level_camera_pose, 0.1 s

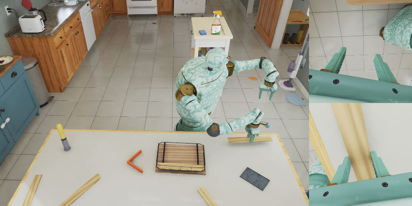R 612 1252 1218, 0 100 0, 0 0 -100, 44. L 786 1123 1506, 0 100 0, -94 0 33, 62. Base. Camera 1305, -2 60 80, 100 4 0
R653813554500600500500500400044 L696781626500600500406500533062 B500500500

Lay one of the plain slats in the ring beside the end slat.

R648803553500600500487500401039
